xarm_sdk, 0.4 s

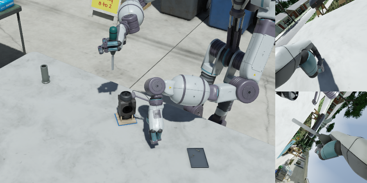R 743 -197 375, 97 -26 -2, 26 97 1, 0, tips 48 74 129, 30 48 84, 7 47 83. L 683 160 25, 0 1 -100, -46 -89 -1, 0, tips 24 -50 132, 28 -66 135, 9 -56 78. Base. Camera 1482 913 1112, -54 -59 -60, -76 64 5
right.set_servo_cartesian([742.7, -196.7, 375.4, 148.0, 89.0, 133.1])
right.set_gripper_position(0)
right.move_thumb(47.5, 74.5, 129.2)
right.move_index(29.7, 47.7, 83.9)
right.move_middle(7.3, 47.3, 83.2)
left.set_servo_cartesian([683.1, 160.0, 25.5, -179.7, 0.1, -27.5])
left.set_gripper_position(0)
left.move_thumb(24.2, -50.1, 132.3)
left.move_index(28.1, -66.1, 134.5)
left.move_middle(9.1, -55.5, 78.4)
base.move(0.0, 0.0, 0.0)

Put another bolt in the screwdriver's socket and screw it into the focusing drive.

right.set_servo_cartesian([746.9, -173.5, 371.0, 158.2, 88.4, 143.5])
right.move_thumb(46.3, 77.6, 127.5)
right.move_index(30.4, 55.8, 73.0)
right.move_middle(7.1, 55.3, 73.2)
left.set_servo_cartesian([683.6, 159.7, 36.0, -179.7, 0.1, -27.7])
left.move_thumb(24.5, -54.0, 130.2)
left.move_index(28.7, -62.4, 132.7)
left.move_middle(9.0, -55.3, 79.1)
